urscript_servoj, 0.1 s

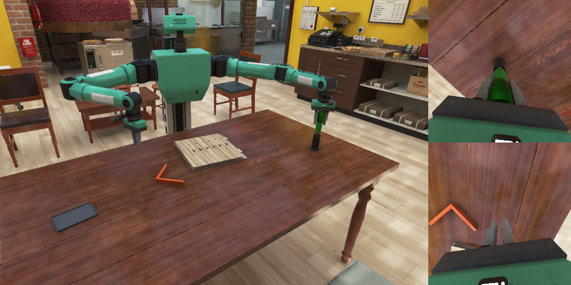R joints 84 65 -86 112 -93 89 -77, 529 -345 135, 0 0 -100, -83 -56 0, 12. L joints 83 60 -76 61 83 -95 -31, 656 607 164, 0 -1 -100, -51 -86 1, 37. Torso joints 571. Base. Camera 1792 -421 747, -84 31 -45, 34 94 1
servoj([1.4584, 1.1305, -1.5001, 1.9540, -1.6307, 1.5583, -1.3413]) # right
rq_move(227) # right
servoj([1.4402, 1.0550, -1.3287, 1.0703, 1.4568, -1.6495, -0.5363]) # left
rq_move(169) # left
set_torso([0.571])
set_base([0.000, 0.000, 0.0000])

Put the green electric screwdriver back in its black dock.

servoj([1.4571, 1.1307, -1.5011, 1.9538, -1.6300, 1.5585, -1.3419]) # right
servoj([1.4121, 1.0555, -1.3041, 1.0737, 1.4447, -1.6466, -0.5362]) # left
rq_move(255) # left
set_torso([0.569])
set_base([0.000, 0.000, -0.0006])
